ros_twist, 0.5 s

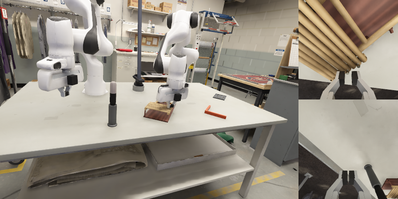R 577 -506 171, 0 1 -100, -80 60 1, 3. L 551 21 80, -1 0 -100, -20 98 0, 13. Camera 1292 -425 406, -87 36 -33, 35 93 10

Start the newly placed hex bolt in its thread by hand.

right_twist: {linear: {x: 0.000, y: 0.000, z: 0.000}, angular: {x: 0.00, y: 0.00, z: 0.00}}
right_gripper: {position: 0.006}
left_twist: {linear: {x: -0.001, y: -0.001, z: -0.001}, angular: {x: 0.01, y: -0.01, z: 1.53}}
left_gripper: {position: 0.013}
